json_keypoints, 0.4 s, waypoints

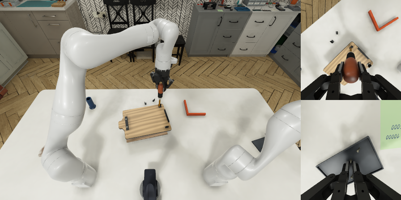R 229 -720 788, 0 0 -100, -25 -97 0, 8. L 459 -66 1035, 1 0 -100, -54 -84 0, 34. Camera -84 -1 1581, 63 -1 -77, -1 -100 0
{"right": {"points": [229.9, -720.3, 908.2, 232.9, -706.7, 788.2, 225.8, -733.8, 788.2]}, "left": {"points": [457.9, -65.3, 1155.3, 444.0, -88.4, 1035.3, 473.2, -43.2, 1035.3]}}

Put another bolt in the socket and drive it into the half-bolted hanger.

{"right": {"points": [230.0, -720.3, 907.2, 233.0, -706.2, 787.2, 225.6, -734.3, 787.2]}, "left": {"points": [457.8, -63.6, 1155.1, 453.0, -72.6, 1035.1, 464.0, -55.6, 1035.1]}}
